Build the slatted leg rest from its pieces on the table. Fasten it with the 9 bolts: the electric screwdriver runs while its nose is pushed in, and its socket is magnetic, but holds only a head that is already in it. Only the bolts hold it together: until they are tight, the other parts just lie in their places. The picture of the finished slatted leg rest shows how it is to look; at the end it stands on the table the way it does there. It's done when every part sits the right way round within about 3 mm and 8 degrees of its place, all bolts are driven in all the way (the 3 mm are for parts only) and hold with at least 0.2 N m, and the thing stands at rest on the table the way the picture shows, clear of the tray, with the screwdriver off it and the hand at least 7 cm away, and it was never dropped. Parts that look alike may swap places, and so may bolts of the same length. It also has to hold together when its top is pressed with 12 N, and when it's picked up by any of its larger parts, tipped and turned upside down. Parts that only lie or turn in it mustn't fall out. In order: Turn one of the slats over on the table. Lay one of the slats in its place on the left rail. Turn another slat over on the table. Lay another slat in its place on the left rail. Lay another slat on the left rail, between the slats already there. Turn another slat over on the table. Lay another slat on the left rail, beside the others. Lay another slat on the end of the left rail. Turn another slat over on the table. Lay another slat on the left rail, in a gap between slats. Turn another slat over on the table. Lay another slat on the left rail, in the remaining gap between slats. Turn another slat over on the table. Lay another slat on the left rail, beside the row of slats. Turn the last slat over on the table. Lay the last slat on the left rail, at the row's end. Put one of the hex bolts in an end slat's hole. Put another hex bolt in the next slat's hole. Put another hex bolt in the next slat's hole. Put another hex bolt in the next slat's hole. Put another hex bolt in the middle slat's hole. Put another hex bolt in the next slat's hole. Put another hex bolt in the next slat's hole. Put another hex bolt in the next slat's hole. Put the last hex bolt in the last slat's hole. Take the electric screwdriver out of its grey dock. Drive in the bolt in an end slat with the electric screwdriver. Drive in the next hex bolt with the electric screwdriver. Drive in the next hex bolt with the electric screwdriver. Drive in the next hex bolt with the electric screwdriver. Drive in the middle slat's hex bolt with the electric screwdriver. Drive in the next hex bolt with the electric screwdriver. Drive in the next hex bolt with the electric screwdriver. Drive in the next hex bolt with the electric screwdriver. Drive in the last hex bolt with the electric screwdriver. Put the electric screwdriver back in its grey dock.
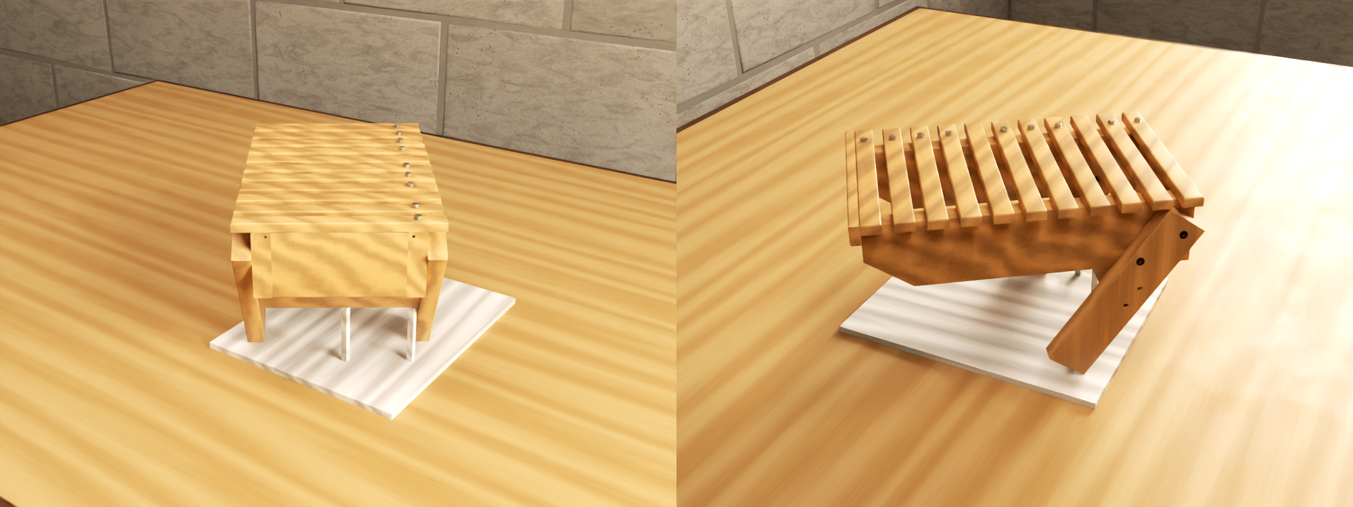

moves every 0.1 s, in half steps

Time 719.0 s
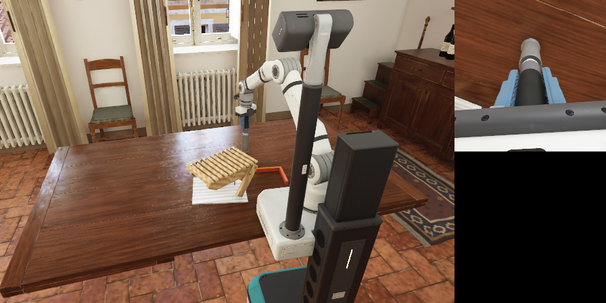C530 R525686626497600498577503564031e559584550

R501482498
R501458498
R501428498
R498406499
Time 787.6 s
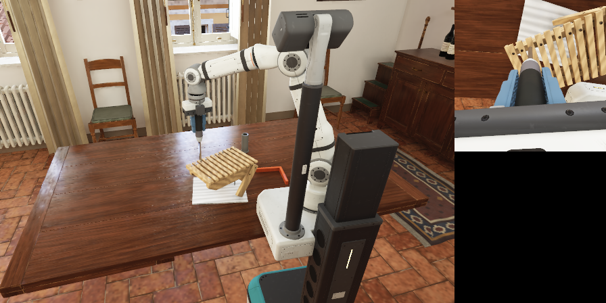C530 R471643531498600499591503541031e555561497

hold
R503500499
R501500498
hold
R500500500
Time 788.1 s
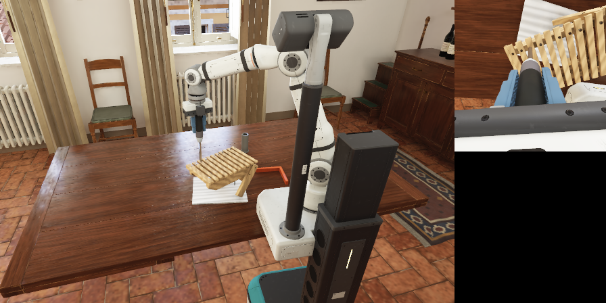C530 R471643531498600499591503541031e555560497

R502500501
R503500499
R503500499
hold
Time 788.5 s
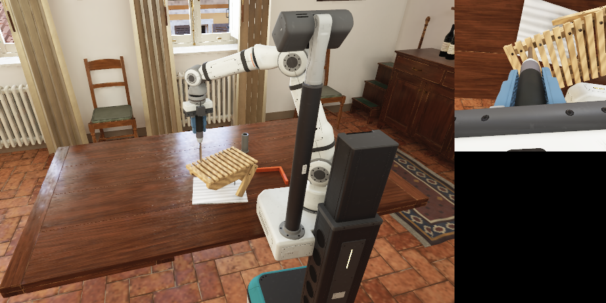C530 R471644531498600499591503541031e555560497

R500500500
R500502500
hold
hold
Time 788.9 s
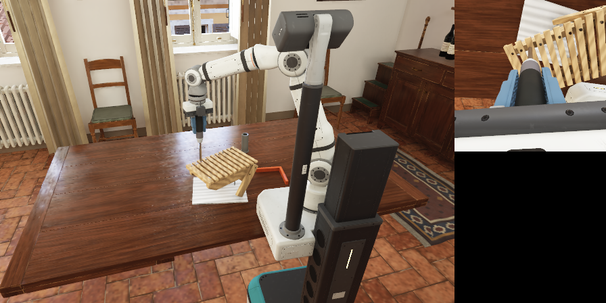C530 R471644531497600498591503541031e555560497

R502500501
hold
hold
hold
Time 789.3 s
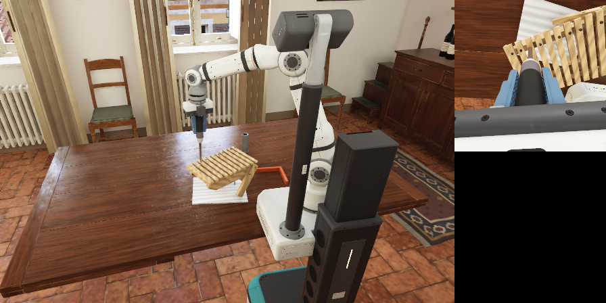C530 R471644531497600498591503541031e555560497

hold
R500498500
hold
R500500500
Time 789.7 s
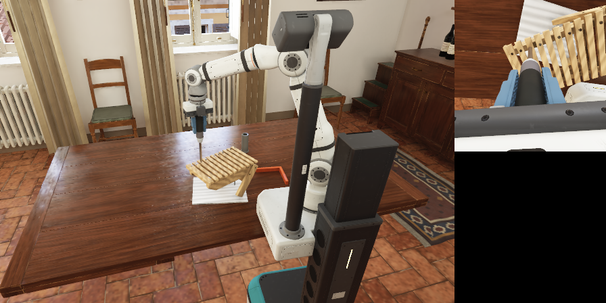C530 R471644531498600499591503541031e555560497

hold
hold
hold
hold
hold
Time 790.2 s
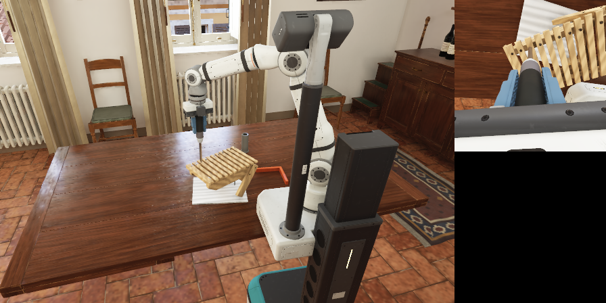C530 R471644531498600498591503541031e555560497

hold
hold
hold
hold
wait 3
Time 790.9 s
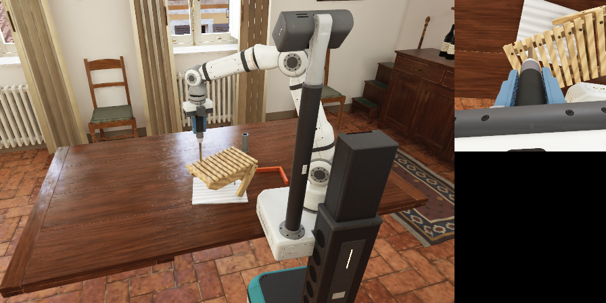C530 R471644531498600498591503541031e555560497

hold
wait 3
R498496499
R495488497
R493484493
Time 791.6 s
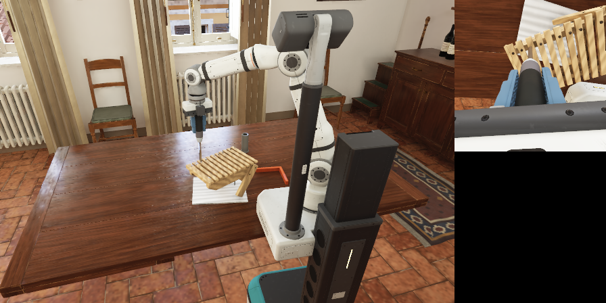C530 R471643531498600499591503541031e555560497

R491488492
R490496493
R493500496
R495498497
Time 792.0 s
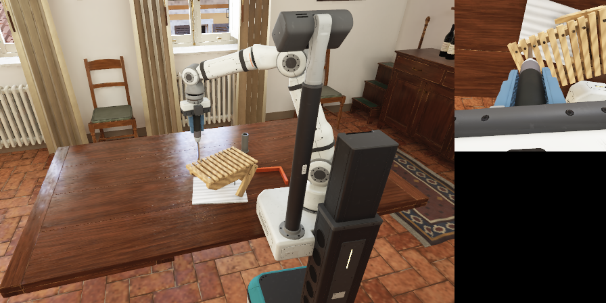C530 R469642529498600499591503541031e554561497

hold
R498498499
hold
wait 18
R502498501500498500500
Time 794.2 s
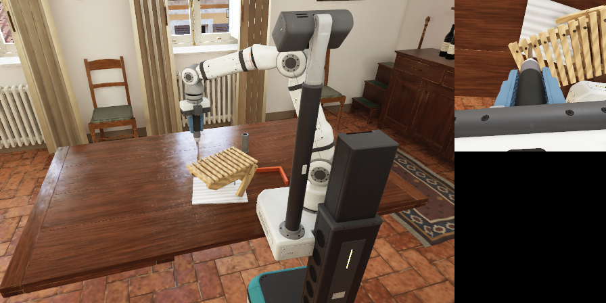C530 R469642529498600499591503541031e553561497

R502498501500494500500
R505498503499488502500
R508498503499482502500
R509498504500478500500
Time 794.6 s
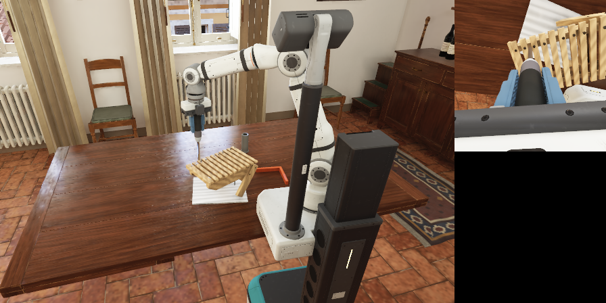C530 R470642530497600498586504551031e554561497

R509498504500476500500
R507498504500478500500
R507498504500482500500
R505498503500488500500
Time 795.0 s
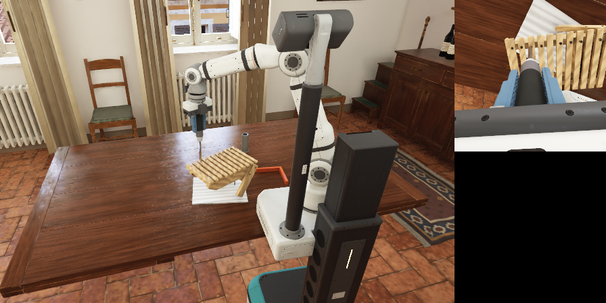C530 R471642531498600498578503563031e555560497

R503498502500492500500
hold
hold
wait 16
R501500498
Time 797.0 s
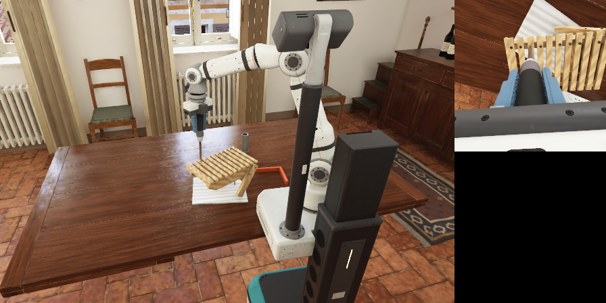C530 R471642531498600497576503565031e556560497

hold
R500500500
hold
R502500501
R502500501
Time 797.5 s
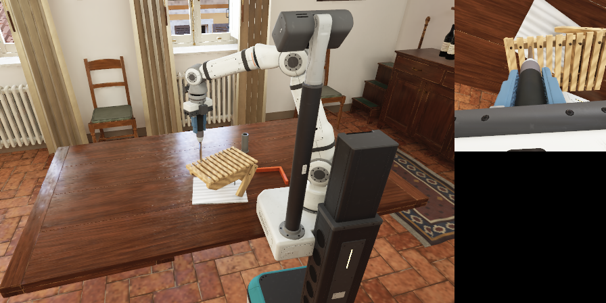C530 R471643531498600497576503565031e556560497

R500500500
R500500500
R500500500
R500500500
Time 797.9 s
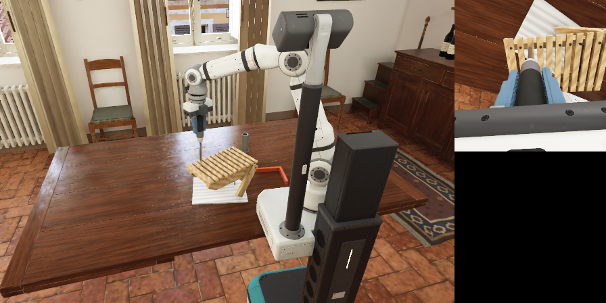C530 R471643531498600498576503565031e555560497

R500500500
R500502500
hold
hold
